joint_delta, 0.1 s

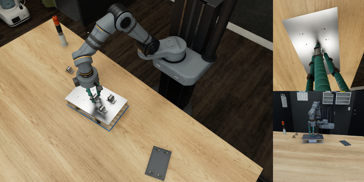R joints 36 -24 27 103 -15 59 23, 544 -165 90, 0 1 -100, -78 -63 -1, 42. Torso joints 647. Base. Camera 866 438 1080, -42 -38 -83, -67 74 0

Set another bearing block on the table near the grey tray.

R500500500500500500500505 B500500500
